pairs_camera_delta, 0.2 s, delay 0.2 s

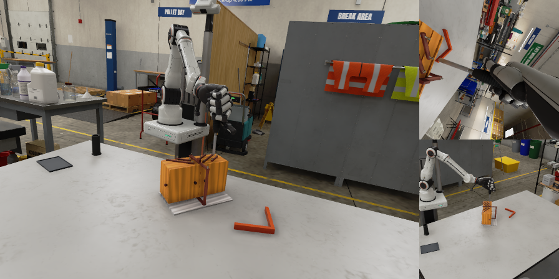R 5 -67 816, -25 55 -80, 97 11 -23, 0, tips 91 136 113, 31 56 105, 8 51 79, -17 53 73, -42 62 70. Base. Camera 503, 10 -95 -30

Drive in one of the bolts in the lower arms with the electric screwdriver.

position x=-3 y=+1 z=+3 rotation rx=-0.3 ry=+0.1 rz=-0.5 grip=+1 thumb thumb_x=+0 thumb_y=-1 thumb_z=+1 index index_x=+0 index_y=+2 index_z=-5 middle middle_x=+0 middle_y=+2 middle_z=-1 ring ring_x=-1 ring_y=+2 ring_z=-2 little little_x=+0 little_y=+1 little_z=-1 | base forward=+0 left=+0 turn_left=+0.0
